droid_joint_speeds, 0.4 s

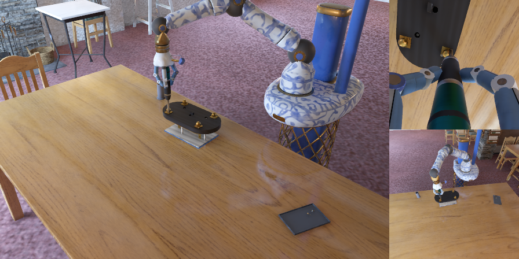R joints 67 55 44 65 -32 74 -16, 476 -397 254, 1 7 -100, 98 -19 0, 21, tips 0 -26 145, 15 7 145, -12 6 145. Torso joints 596. Base. Camera 1382 713 933, -59 -60 -54, -72 70 0

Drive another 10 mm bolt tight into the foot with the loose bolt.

[-0.02, 0.01, 0.00, -0.03, 0.00, 0.01, 0.00, 0.95, 0.000, 0.000, 0.000, 0.000, 0.003, 0.000, 0.000, 0.000, 0.000, 0.000, 0.000, 0.000, 0.000]
